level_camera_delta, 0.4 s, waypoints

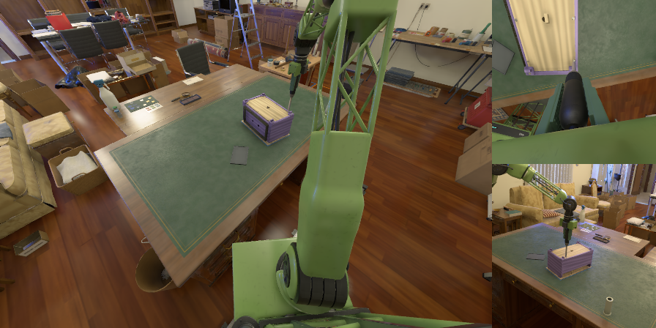R 263 432 903, 0 100 0, 68 0 73, 30. Base. Head -5 50. Camera 737, 0 77 64, 100 0 0

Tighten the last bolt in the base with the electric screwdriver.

R499510502500500500490 B500500500
